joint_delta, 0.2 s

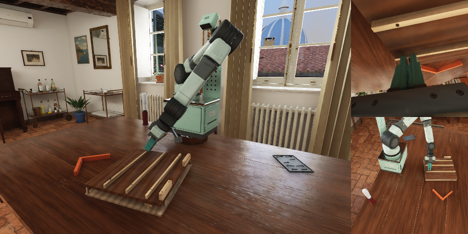R joints -61 63 -42 126 17 13 93, 360 -5 75, 13 -56 -82, 97 23 0, 6. Camera 928 534 406, -80 -55 -24, -57 82 -1

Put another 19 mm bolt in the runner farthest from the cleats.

R501503502499501498501501
